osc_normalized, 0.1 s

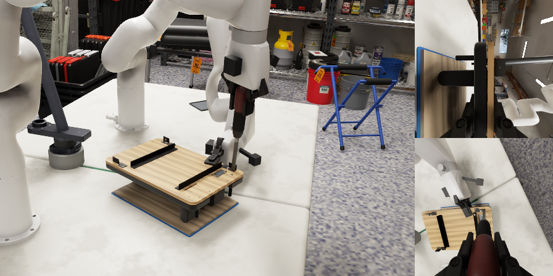R 518 -65 285, -3 11 -99, 86 -50 -8, 34. L 448 -19 83, -13 -99 -2, -1 -2 100, 24. Camera 670 -1010 610, -22 89 -40, 96 26 5

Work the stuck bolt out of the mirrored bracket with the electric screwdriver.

[0.000, 0.000, 0.000, 0.000, 0.000, 0.000, 0.99, 0.000, 0.000, 0.000, 0.000, 0.000, 0.000, 0.99]
